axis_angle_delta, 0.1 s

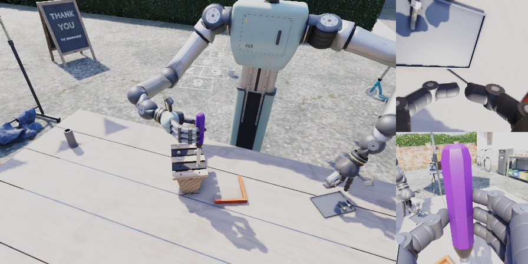R 620 -125 325, 27 96 1, 96 -27 1, 21, tips 0 -21 145, 23 18 146, 0 18 146, -23 17 146. L 466 384 72, 24 -33 -91, 64 -65 41, 5, tips 0 12 129, 23 -102 129, 0 -10 130, -23 -99 133. Base. Camera 1213 66 807, -75 -24 -61, -33 94 3

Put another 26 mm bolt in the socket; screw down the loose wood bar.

right position: 1.5 -4.2 -0.6; rotation: -0.01 0.03 -1.00 2.5; gripper: 0.7; thumb: 0.0 3.1 -1.6; index: 0.0 -1.7 -0.6; middle: 0.0 -1.8 -0.7; ring: 0.0 -1.8 -0.7
left position: -0.6 4.1 -1.6; rotation: 0.68 0.16 -0.72 19.5; gripper: 0.5; thumb: 0.0 0.0 0.0; index: 0.0 -0.1 0.0; middle: 0.0 -0.1 0.0; ring: 0.0 -0.5 -0.5
base: 0.0 0.0 0.0
